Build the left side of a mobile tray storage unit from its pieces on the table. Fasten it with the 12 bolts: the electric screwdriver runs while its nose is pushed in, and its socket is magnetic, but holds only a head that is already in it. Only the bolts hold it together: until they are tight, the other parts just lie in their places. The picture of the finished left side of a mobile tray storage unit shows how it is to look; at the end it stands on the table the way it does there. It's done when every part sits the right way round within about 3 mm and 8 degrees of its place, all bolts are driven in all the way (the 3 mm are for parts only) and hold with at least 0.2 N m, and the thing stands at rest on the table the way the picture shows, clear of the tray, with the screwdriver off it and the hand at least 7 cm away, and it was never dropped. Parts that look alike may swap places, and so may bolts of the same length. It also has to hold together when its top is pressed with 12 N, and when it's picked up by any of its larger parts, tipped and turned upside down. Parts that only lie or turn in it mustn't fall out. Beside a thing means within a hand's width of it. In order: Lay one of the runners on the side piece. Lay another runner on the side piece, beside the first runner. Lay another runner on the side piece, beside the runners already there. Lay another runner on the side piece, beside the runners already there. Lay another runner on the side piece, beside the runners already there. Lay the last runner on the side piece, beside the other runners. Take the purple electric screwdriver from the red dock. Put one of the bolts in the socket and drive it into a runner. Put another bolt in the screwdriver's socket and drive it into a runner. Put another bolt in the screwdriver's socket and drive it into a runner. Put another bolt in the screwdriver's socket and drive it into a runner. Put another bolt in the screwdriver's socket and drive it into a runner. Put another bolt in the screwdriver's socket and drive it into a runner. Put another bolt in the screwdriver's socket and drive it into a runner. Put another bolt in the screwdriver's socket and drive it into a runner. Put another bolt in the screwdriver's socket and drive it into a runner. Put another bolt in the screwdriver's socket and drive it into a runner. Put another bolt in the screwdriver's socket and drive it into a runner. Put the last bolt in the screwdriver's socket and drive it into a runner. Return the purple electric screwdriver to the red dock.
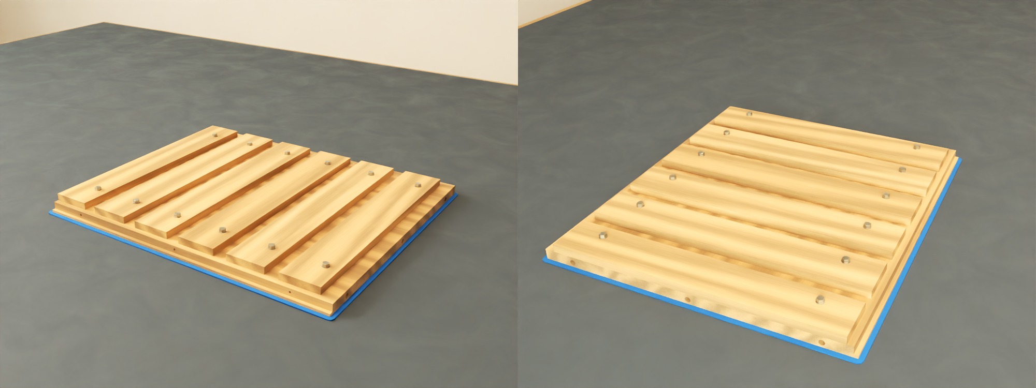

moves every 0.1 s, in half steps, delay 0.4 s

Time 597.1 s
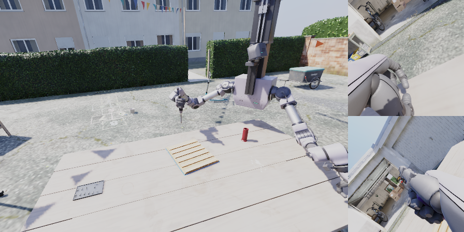C524 R517599530583498445445497417000t565596580i521536568m505532563r489531562l472543573e541639629 L686673375500600500455500589001t516465609i522441610m505457574r489460566l473462559e699651468

B544478451
B533484463
B518491480
B509496490
B515497484
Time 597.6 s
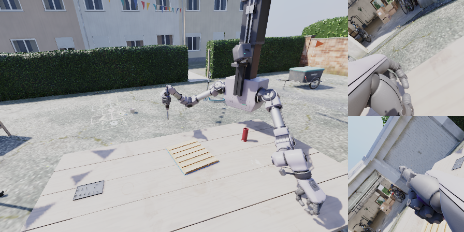C524 R480598552571499429429496430000t565596580i521536568m505532563r489531562l472543573e525639643 L615673366500600500473500596001t516465609i522441610m505457574r489460566l473462559e651651456

B530494468
B545490453
B553488445
B556487442
B550488448
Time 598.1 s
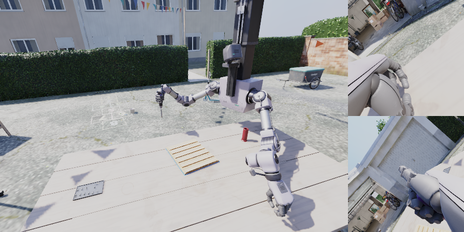C524 R471599561565498424424497435000t565596580i521536568m505532563r489531562l472543573e521639649 L591674365501600500481500598001t516465609i522441610m505457574r489460566l473462559e630651452

B540491458
B526494473
B512498488
B511500488
R507504498500500500500 B524502475
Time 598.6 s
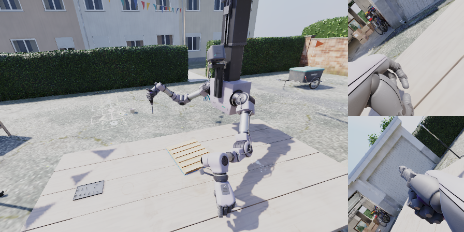C524 R445598582550499414414496450000t565596580i521536568m505532563r489531562l472543573e511639660 L529673368500600500498500600001t516465609i522441610m505457574r489460566l473462559e582651446

B540502460
R484490500 L478496499500500502500 B552502449
B558501444
B555501446
L507502504 B546501454
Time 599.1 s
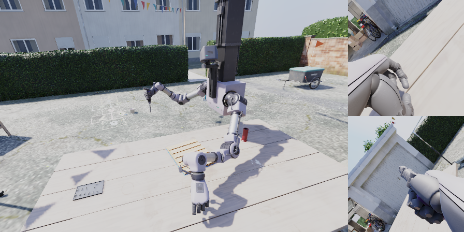C524 R438599591543498410410497457000t565596580i521536568m505532563r489531562l472543572e508640663 L505674372501600500506500600001t516465609i522441610m505457574r489460566l473462559e562651444

B531501468
B515501485
B510502490
B519506480
B534511464
